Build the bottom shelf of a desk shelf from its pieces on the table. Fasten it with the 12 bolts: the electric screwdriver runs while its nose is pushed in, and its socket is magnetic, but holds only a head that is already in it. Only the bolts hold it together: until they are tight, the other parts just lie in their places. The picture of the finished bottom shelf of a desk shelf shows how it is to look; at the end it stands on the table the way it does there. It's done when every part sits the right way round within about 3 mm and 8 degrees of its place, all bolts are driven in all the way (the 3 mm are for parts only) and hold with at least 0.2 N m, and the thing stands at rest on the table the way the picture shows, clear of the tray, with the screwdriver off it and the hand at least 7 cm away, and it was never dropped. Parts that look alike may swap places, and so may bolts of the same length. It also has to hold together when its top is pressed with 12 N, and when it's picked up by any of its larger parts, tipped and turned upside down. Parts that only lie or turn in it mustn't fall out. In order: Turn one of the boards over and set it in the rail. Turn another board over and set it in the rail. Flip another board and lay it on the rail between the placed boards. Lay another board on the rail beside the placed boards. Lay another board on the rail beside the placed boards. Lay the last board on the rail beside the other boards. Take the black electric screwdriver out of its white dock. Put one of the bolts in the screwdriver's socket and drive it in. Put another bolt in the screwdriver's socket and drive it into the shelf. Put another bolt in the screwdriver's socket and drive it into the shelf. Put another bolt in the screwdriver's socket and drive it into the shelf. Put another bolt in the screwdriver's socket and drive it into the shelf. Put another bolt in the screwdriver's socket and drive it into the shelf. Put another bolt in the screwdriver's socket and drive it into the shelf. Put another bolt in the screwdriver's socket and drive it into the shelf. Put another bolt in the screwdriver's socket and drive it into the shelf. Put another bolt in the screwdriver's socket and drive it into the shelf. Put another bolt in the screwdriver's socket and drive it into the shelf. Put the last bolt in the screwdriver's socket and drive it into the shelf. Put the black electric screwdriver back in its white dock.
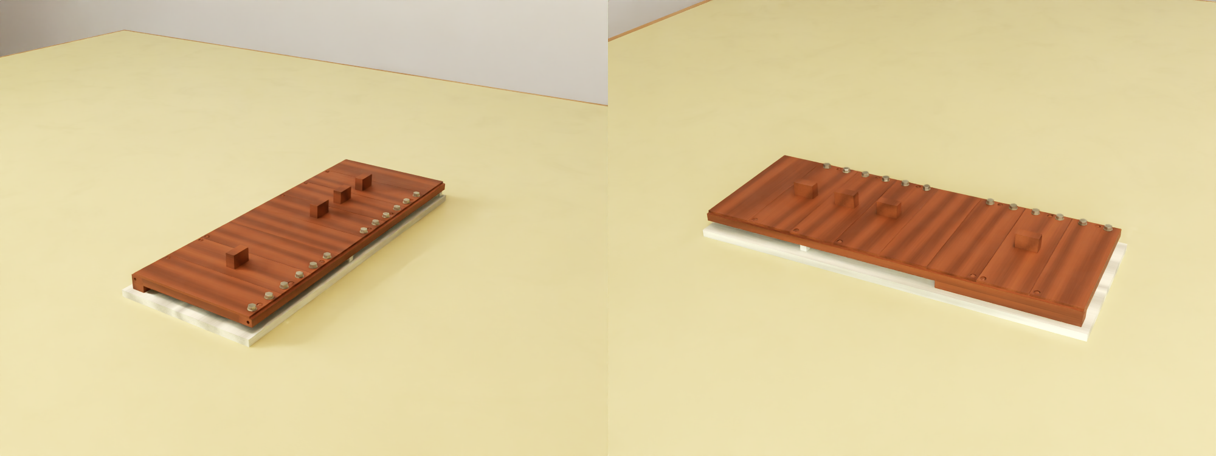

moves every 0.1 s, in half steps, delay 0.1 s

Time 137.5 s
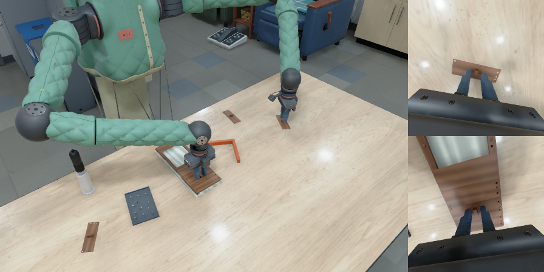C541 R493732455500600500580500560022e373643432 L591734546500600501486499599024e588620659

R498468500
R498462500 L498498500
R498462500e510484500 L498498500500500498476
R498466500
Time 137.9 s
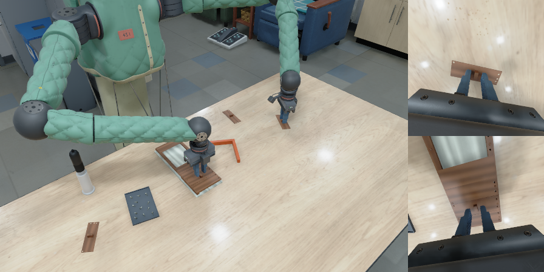C541 R493727455500600500580500560022e372641432 L591736546500600501486499599024e588620659

R498476502 L496496501500500500500
hold
hold
L498496500
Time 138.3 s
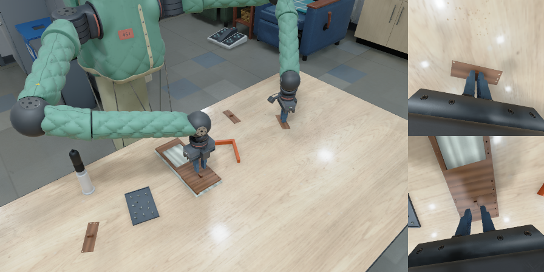C541 R493722455500600500580500560022e372637432 L590736546500600501486499599007e588620658

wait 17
R496488499 L498488500
R494472499 L498470500
R483460491500502500500 L486450496
R459460476500506500500 L468440485500502500500
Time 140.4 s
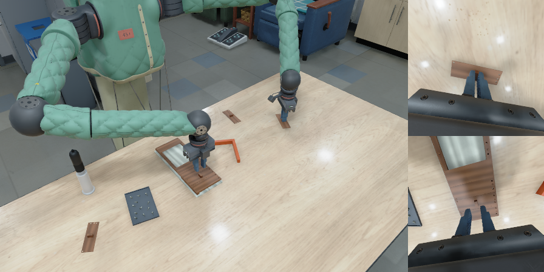C541 R493720455500600500580500560022e371636431 L591734546500600501486499599007e588620659

R436468458500516500505 L446444469502508500500
R421484447500532500500 L424458454502514500500
R417496445500546500500e427498501 L411476446502520502500e508490424
R417504445500556500497 L407490445504526503500
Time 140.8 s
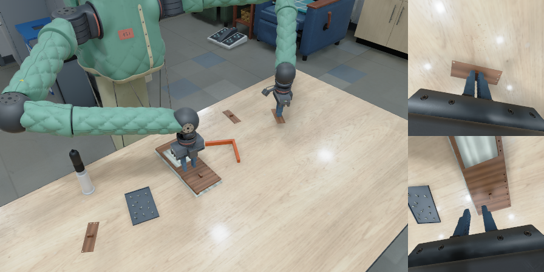C541 R481713447500600500587500549027e358633431 L580723540500600501491499600007e588616656

R419506445500562500500 L407494445504528503500
R421510447500562500500 L407498449501528504500e500504409
R423504448500560500500e434504508 L405496447501528504500
R419506449500562500500 L403494445501530504500
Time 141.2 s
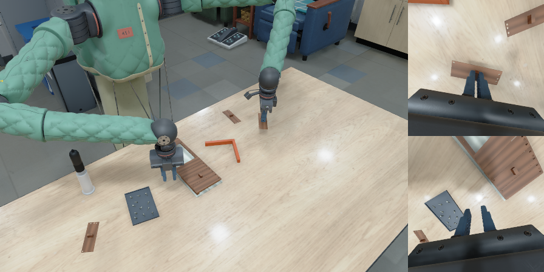C541 R465715435500600500600500507024e341634432 L561722529498600504511497599007e589615640

R419504449500560500500 L405494445501530504500
R419506449500560500500 L405498445501528504500
R423506448498560500500 L407498445501528504500e484506396
R423506448498562500500 L407498445501530504500
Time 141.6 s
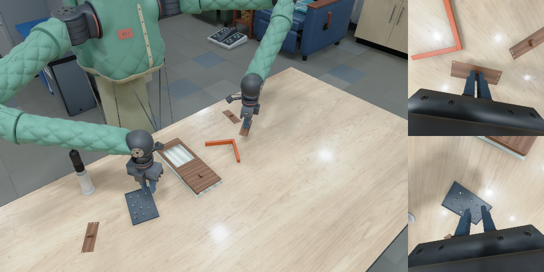C541 R447717424500600501593500463024e324634435 L540722517497600506532496595007e587615621

R423506448500562500500 L407498445501530504500
R423506450500560500500e455500515 L409500448501528504500e473514401
R421504447500560500500 L405500447501528504500
R423502448500560500500 L407498449499528504500
